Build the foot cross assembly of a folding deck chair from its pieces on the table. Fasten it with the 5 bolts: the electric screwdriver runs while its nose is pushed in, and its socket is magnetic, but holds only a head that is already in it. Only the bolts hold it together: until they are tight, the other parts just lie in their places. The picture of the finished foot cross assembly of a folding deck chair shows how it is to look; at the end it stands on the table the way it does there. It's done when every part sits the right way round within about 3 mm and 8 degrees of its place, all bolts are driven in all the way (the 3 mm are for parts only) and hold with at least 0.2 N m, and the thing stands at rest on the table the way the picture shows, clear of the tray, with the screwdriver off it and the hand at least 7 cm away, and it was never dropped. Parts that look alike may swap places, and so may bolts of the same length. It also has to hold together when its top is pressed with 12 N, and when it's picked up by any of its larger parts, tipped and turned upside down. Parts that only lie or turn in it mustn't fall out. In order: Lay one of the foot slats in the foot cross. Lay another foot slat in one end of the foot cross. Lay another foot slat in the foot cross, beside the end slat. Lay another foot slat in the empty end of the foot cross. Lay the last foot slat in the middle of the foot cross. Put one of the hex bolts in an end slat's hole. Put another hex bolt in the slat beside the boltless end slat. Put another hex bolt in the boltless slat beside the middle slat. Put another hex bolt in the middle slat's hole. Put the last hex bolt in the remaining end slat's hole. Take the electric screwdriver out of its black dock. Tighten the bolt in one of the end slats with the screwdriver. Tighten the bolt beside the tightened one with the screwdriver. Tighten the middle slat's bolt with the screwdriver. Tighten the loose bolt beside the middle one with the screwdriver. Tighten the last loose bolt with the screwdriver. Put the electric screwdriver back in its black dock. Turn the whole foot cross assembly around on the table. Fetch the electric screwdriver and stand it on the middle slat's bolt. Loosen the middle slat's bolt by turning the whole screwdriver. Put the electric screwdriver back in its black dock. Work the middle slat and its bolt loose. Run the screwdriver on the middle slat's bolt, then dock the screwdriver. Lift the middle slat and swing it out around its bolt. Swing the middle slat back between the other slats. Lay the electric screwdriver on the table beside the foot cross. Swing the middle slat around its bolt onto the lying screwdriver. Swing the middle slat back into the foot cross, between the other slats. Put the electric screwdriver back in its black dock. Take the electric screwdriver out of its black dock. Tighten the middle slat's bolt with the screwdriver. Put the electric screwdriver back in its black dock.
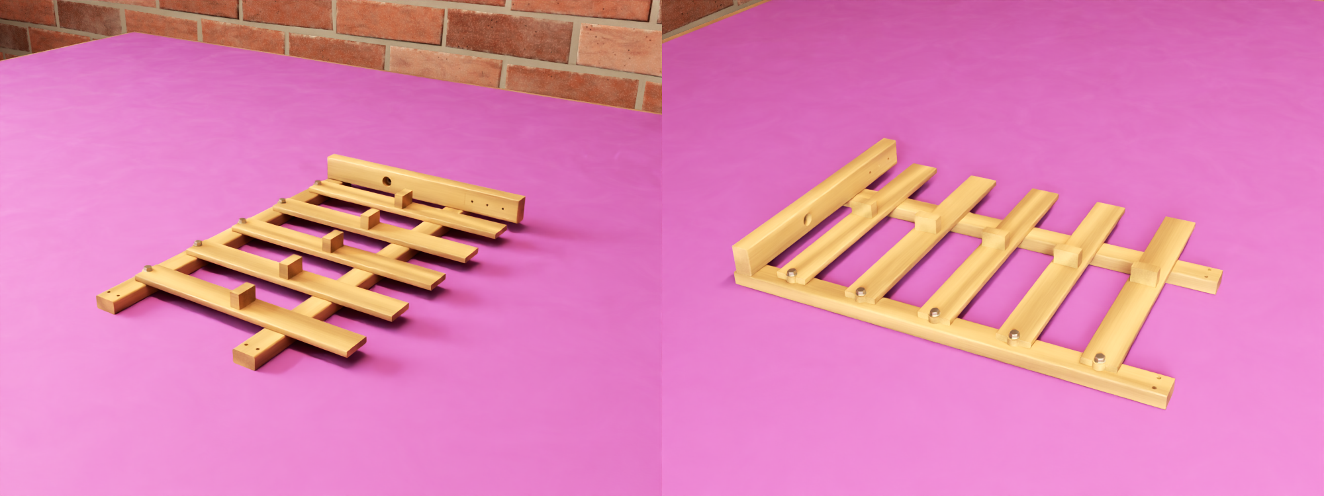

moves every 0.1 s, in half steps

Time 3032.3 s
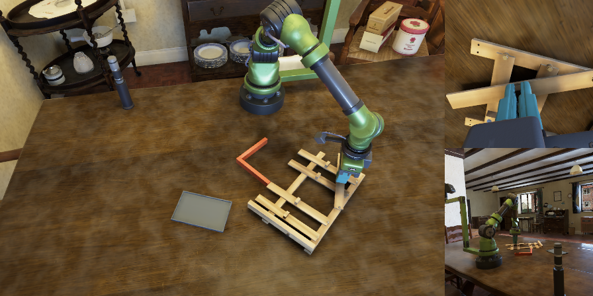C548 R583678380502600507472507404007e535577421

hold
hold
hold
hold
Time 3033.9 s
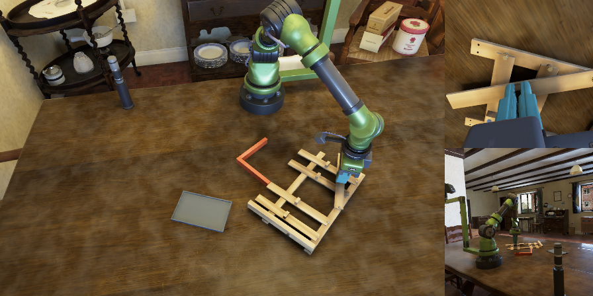C548 R583678380502600507472507404007e535577421

hold
hold
hold
hold
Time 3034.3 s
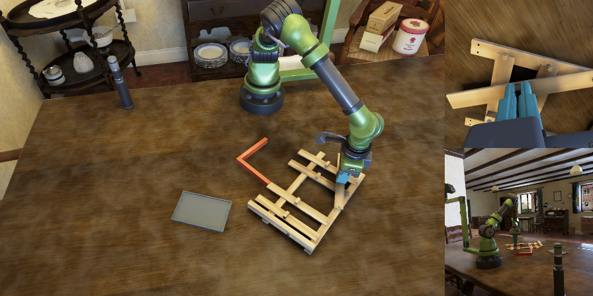C548 R583678380502600507472507404007e535577421

hold
hold
hold
hold
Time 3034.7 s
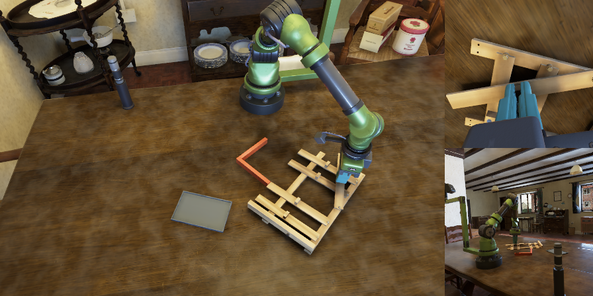C548 R583678380502600507472507404007e535577421

hold
hold
hold
hold
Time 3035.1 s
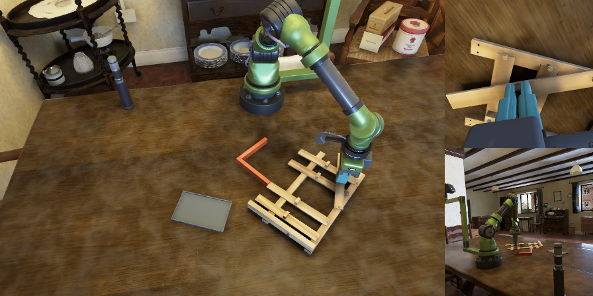C548 R583678380502600507472507404007e535577421

hold
hold
hold
hold
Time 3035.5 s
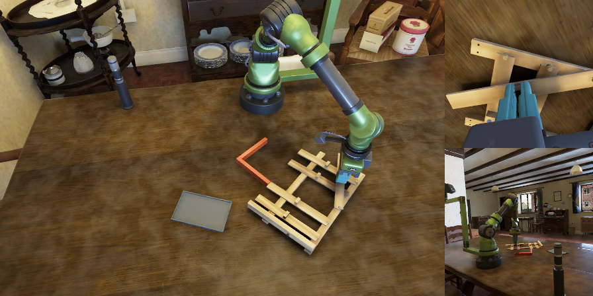C548 R583678380502600507472507404007e535577421

hold
hold
hold
hold
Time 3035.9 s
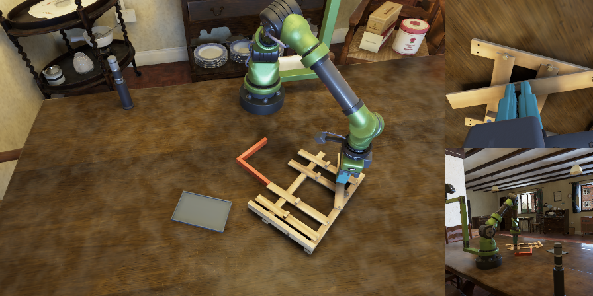C548 R583678380502600507472507404007e535577421

hold
hold
hold
hold
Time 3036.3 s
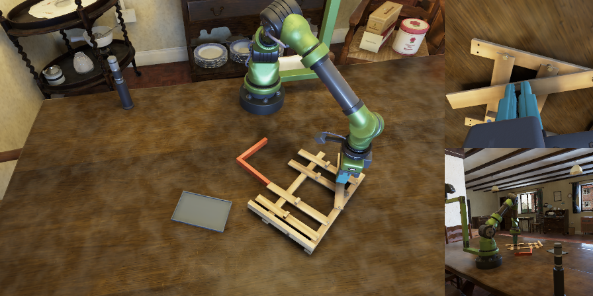C548 R583678380502600507472507404007e535577421

hold
hold
hold
hold
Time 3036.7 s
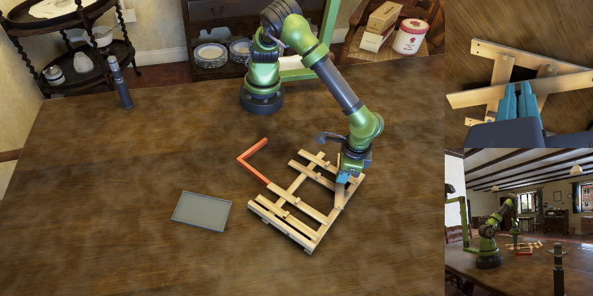C548 R583678380502600507472507404007e535577421

hold
hold
hold
hold
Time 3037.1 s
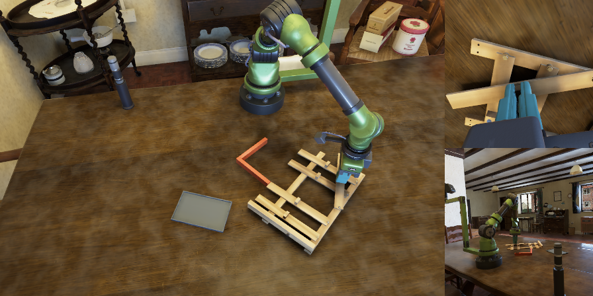C548 R583678380502600507472507404007e535577421

hold
hold
hold
hold
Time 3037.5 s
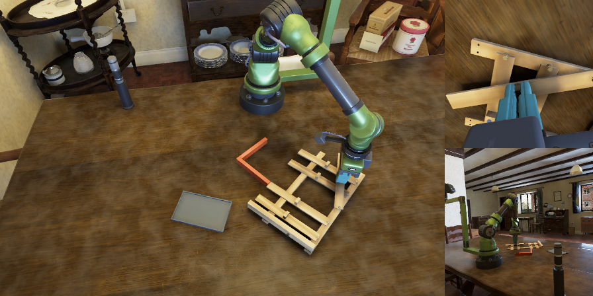C548 R583678380502600507472507404007e535577421

hold
hold
hold
hold
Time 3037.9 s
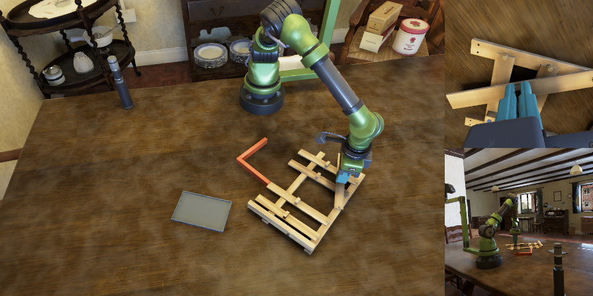C548 R583678380502600507472507404007e535577421

hold
hold
hold
hold
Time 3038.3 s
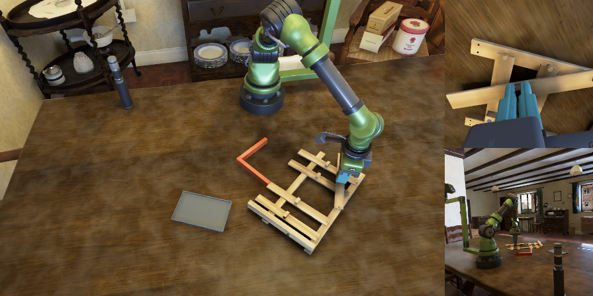C548 R583678380502600507472507404007e535577421

hold
hold
hold
hold
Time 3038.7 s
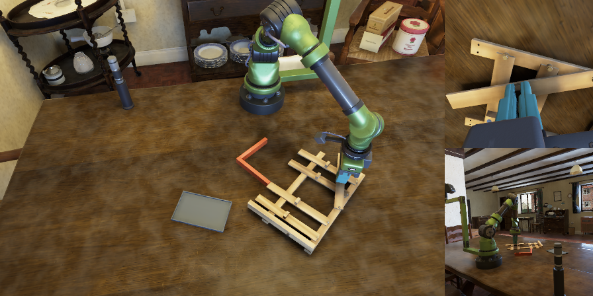C548 R583678380502600507472507404007e535577421

hold
hold
hold
hold
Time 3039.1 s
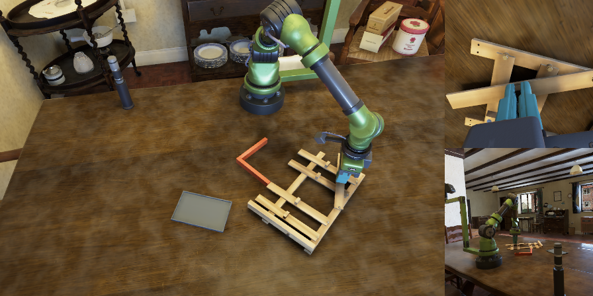C548 R583678380502600507472507404007e535577421

hold
hold
hold
hold
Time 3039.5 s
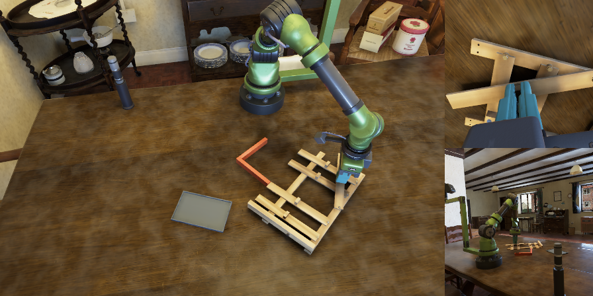C548 R583678380502600507472507404007e535577421

hold
hold
hold
hold
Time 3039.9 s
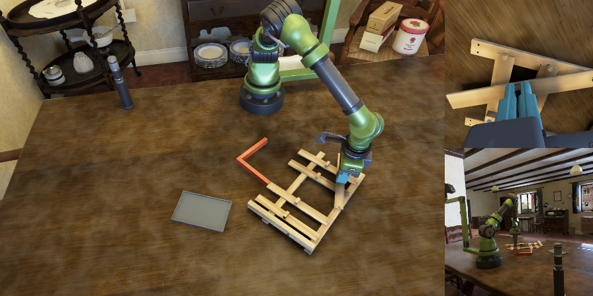C548 R583678380502600507472507404007e535577421

hold
hold
hold
hold
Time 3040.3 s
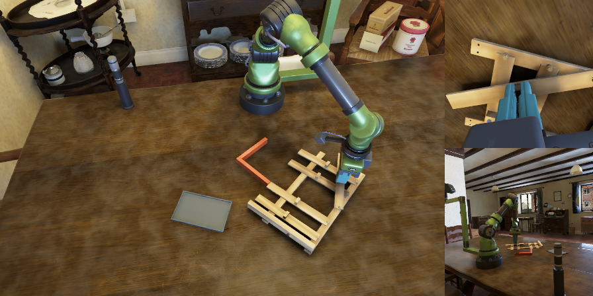C548 R583678380502600507472507404007e535577421

hold
hold
hold
hold
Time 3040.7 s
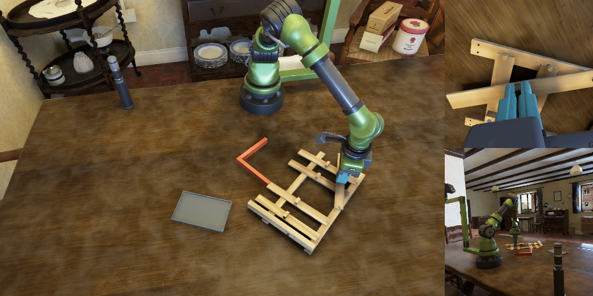C548 R583678380502600507472507404007e535577421

hold
hold
hold
hold
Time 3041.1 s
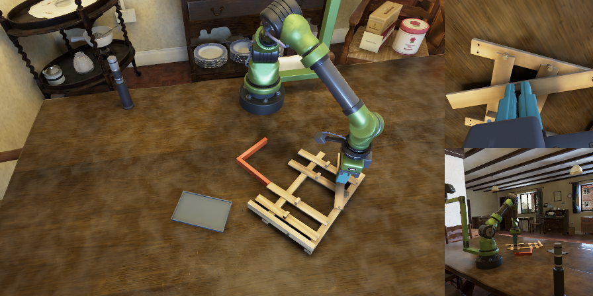C548 R583678380502600507472507404007e535577421

hold
hold
hold
hold
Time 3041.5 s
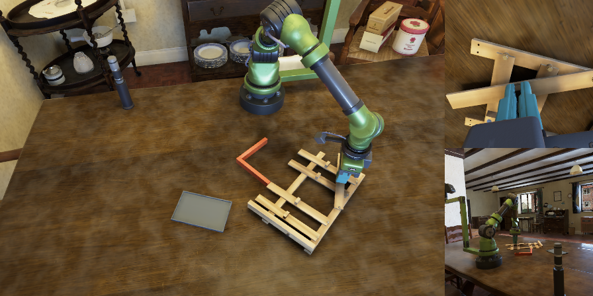C548 R583678380502600507472507404007e535577421

hold
hold
hold
hold
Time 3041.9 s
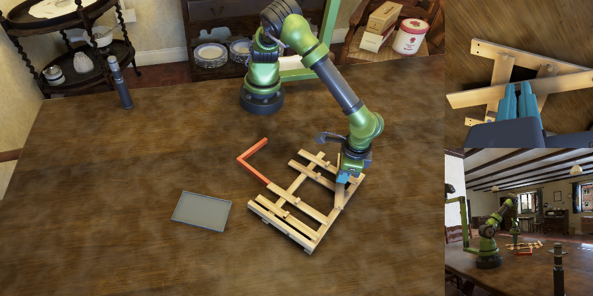C548 R583678380502600507472507404007e535577421

hold
hold
R500498500
R500498500501498499500
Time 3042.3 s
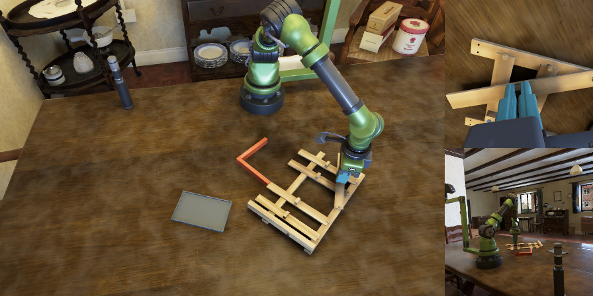C548 R583678380502600507472507404007e535577421

R500496500
R499496501503498500500
R497496500506496500500
R496494501507494502500
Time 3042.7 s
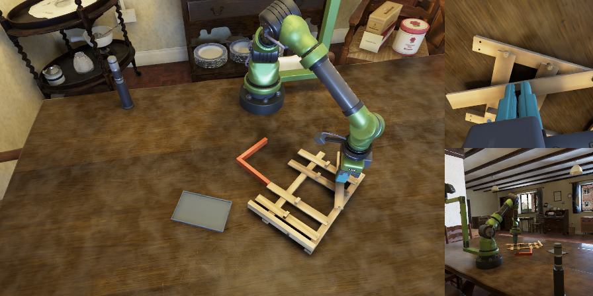C548 R583677380502599510475510404007e535578420

R494492500508492500500e492510491
R493494501508490500500
R492494500508488500500
R489496500507484502500
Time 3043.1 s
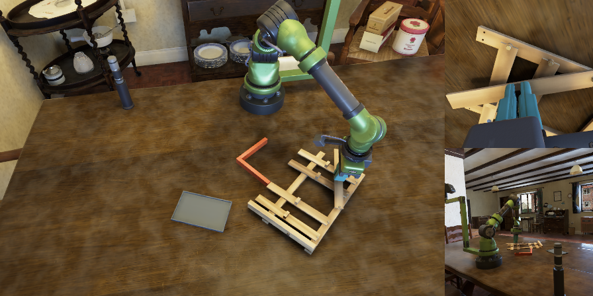C548 R581675380500599517483517403007e533580419

R483498499504480502500
R480500499500478500500
R482500501500478500500
R482500501500478500500
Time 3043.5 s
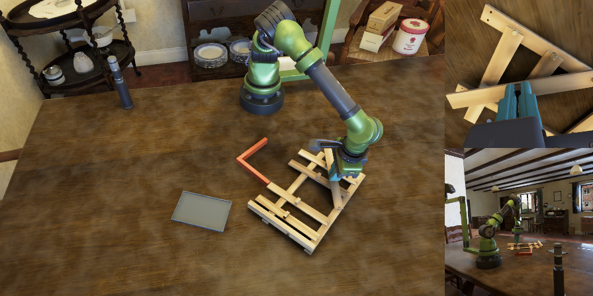C548 R577675380497598518499518402007e532580418

R482500501500478500500
R480498499500478500500
R480498499500478503500
R482498498500478503500
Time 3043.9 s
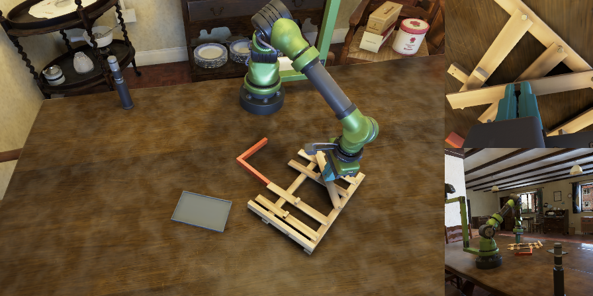C548 R573675380494598517517518403007e530579419

R483500497501478501500
R482500495500478500500
R483500494500478500500
R483498494500478500500
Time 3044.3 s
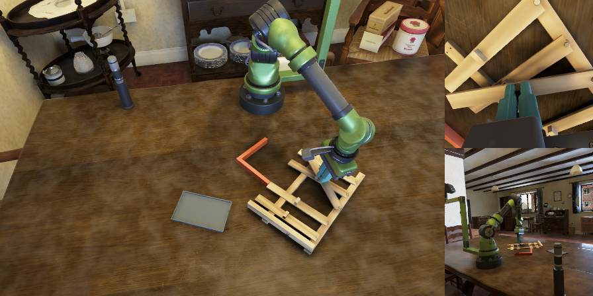C548 R570675379491598516531518407007e529579419

R483498494500478500500
R483500494500478500500
R483500494500478500500
R485500492499478501500
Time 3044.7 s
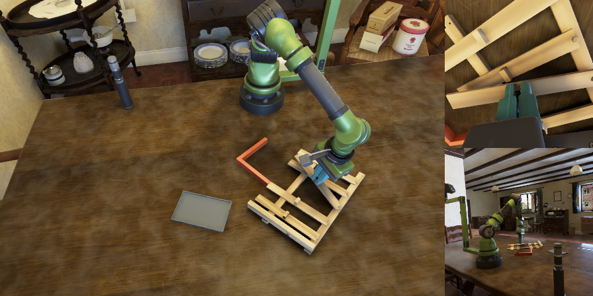C548 R565675377489598514549518415007e528579420

R485500492499478501500
R486502491499480499500e486504500
R486504491497480497500
R486504491496480496500
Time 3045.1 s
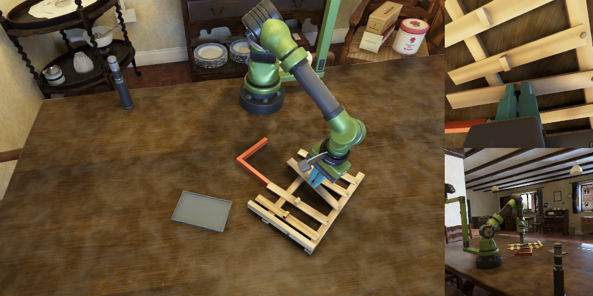C548 R562675375488599510562516423007e525579420

R486504491497480494500
R488506490497480494500
R489506491497482494500
R489504491497484494500
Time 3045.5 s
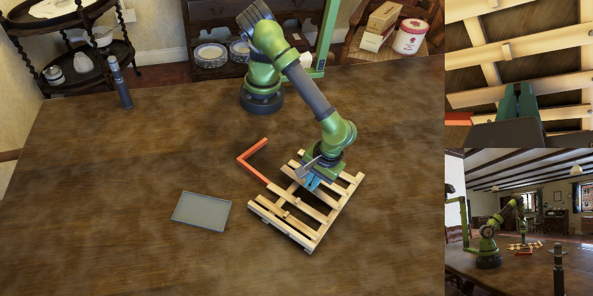C548 R560676373492599507574511433007e522579420

R489504491499484496500
R490504493497486497500
R493504493499490499500
R496502496499492499500
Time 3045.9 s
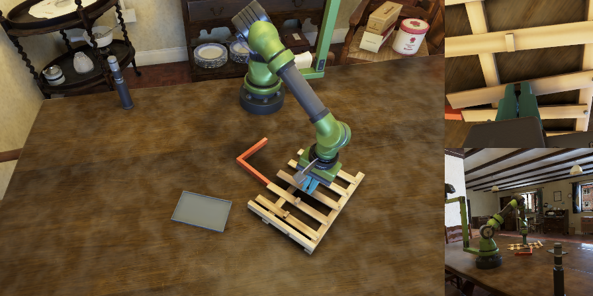C548 R558677371494600505580508441007e519580420

R497500497
R499500499500498500500
R499500499500498500500
hold
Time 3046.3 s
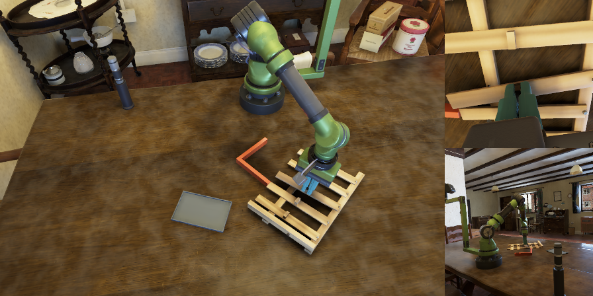C548 R558677371494600504581507442007e519580420

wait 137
R499502501499500499500
R499504501
R497504500500498497500
R497506500499498496500
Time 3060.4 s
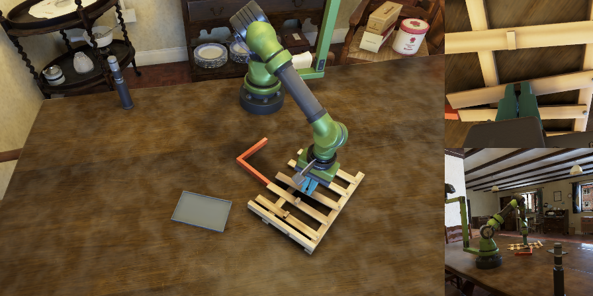C548 R558678371495600503582506443007e518580421

hold
R499504501499500499500
R499504501
hold
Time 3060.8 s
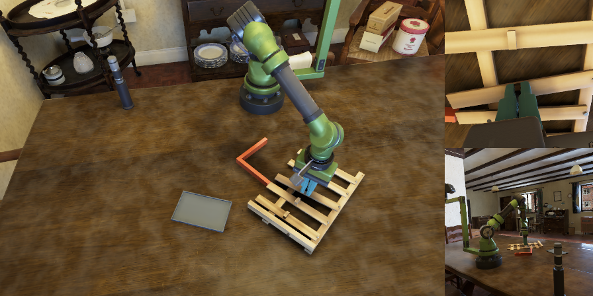C548 R558679371498600502582503443007e516580421

R497502500500500500500
hold
hold
hold
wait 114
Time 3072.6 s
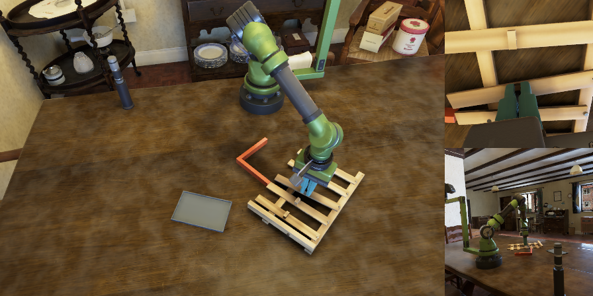C548 R558679371499600502582502443007e516580421

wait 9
R499500499500500500500
R499500499500498500500
R499500499501498501500
R499502499501498501500
hold
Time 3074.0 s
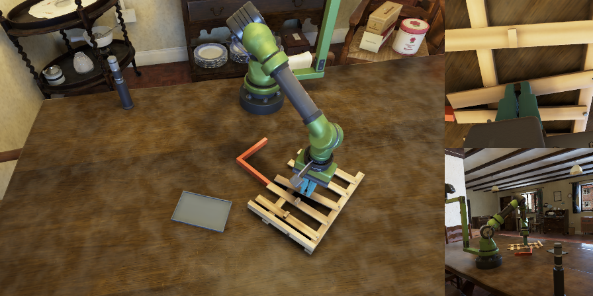C548 R557679371498600502583503445007e516581421

R500502500500498503500
hold
hold
hold
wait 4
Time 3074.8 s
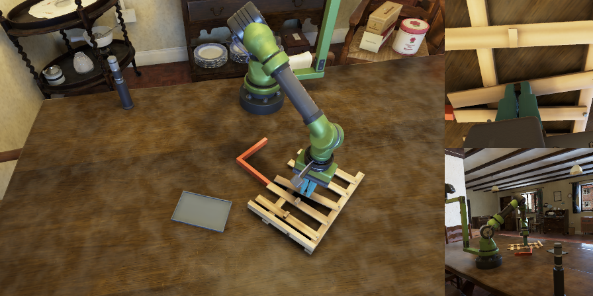C548 R557679371497600502584503445007e517581421

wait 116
R500500500500500500514
R500500500500500500505
R500500500500500500517
hold
hold
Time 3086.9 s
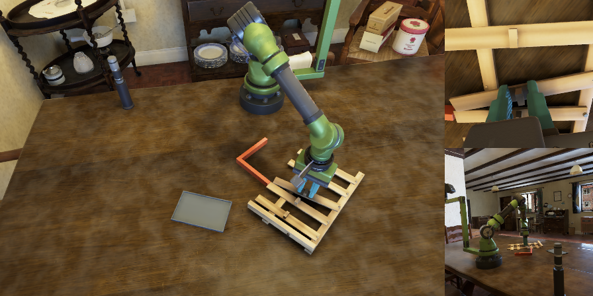C548 R557679371498600502584503445023e517581421

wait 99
R500498500
R500492500
R501484499
R504478499
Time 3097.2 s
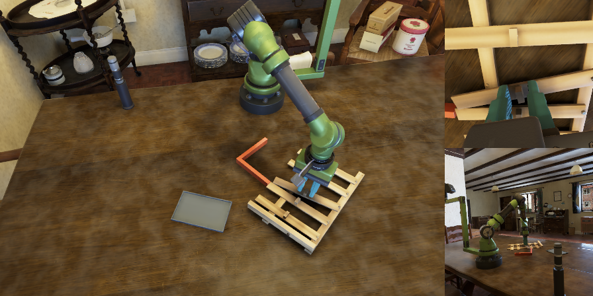C548 R557677370497600502584503445024e517580421

R507476496500502503500
R519482485500504508500
R532492476500506514476
R544496468499508520500
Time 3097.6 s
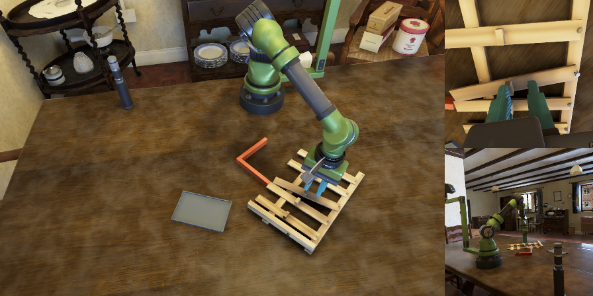C548 R562674367492600502582508443024e523580420

R545496463501510521500
R542500466499510520500
R536508474498508515500
R523514484500506508500
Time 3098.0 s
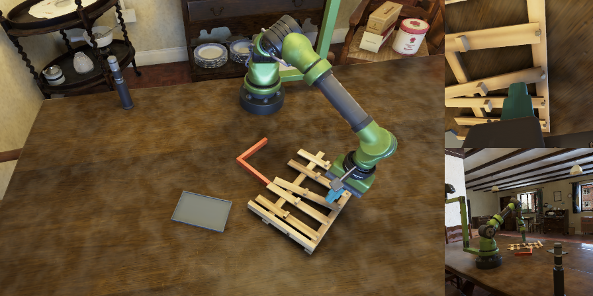C548 R571674360477597503576520438000e538587413

R510516493500504503500
R503514497
R503508500
R500504500
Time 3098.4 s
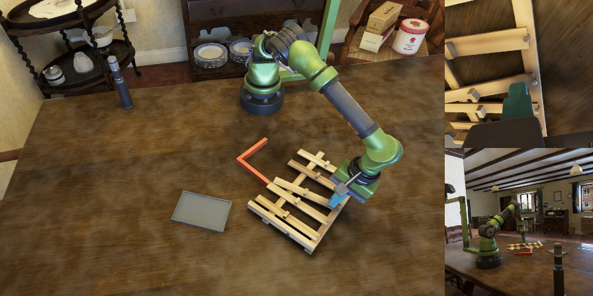C548 R572677359476597504574521436000e540589412

hold
R500500500
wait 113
R500502500
R500504500
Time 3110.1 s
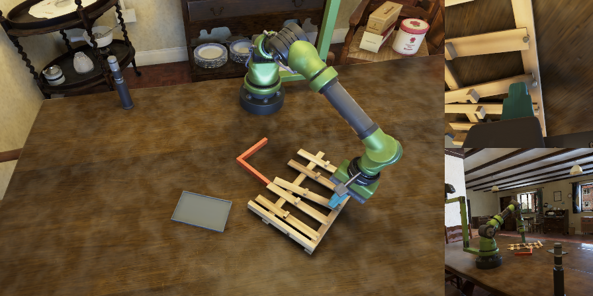C548 R572677359476597503574521436000e540589412

R500506500
R500508500
R500508500
R500508500
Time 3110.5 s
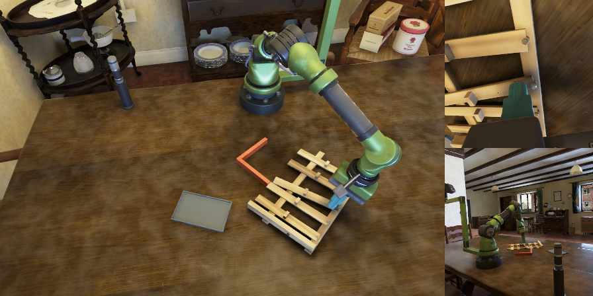C548 R572679359476597503574521436000e540590411

R500508500
R500508500
R500508500
R500510500
R500512500
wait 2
R500512500499500501500
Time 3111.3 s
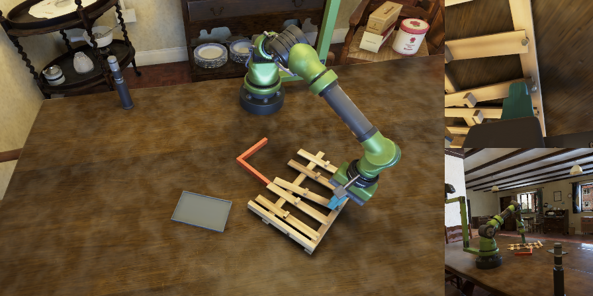C548 R572679359476597504574521436000e540590411

hold
hold
hold
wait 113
R500510500e495510494
